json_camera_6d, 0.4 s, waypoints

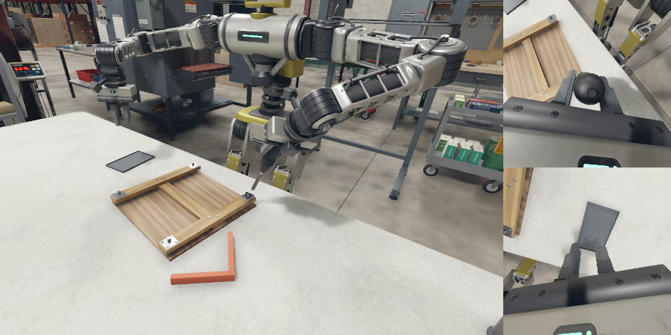R -434 -153 881, -4 87 48, -100 -3 -2, 24. L 53 -41 672, -36 34 87, 93 17 32, 36. Base. Camera 481, 4 -87 -48
{"right": {"position": [-0.434, -0.153, 0.881], "rotation": [0.000, 0.483, -0.876, -0.999, -0.034, -0.019], "gripper": 0.024}, "left": {"position": [0.053, -0.041, 0.672], "rotation": [0.036, -0.927, 0.374, 0.931, 0.166, 0.324], "gripper": 0.036}, "base": [0.000, 0.000, 0.000]}

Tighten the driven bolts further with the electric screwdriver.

{"right": {"position": [-0.434, -0.152, 0.881], "rotation": [-0.004, 0.484, -0.875, -0.999, -0.036, -0.015], "gripper": 0.024}, "left": {"position": [0.033, -0.058, 0.680], "rotation": [-0.054, -0.885, 0.463, 0.967, 0.069, 0.246], "gripper": 0.026}, "base": [0.000, 0.000, 0.000]}
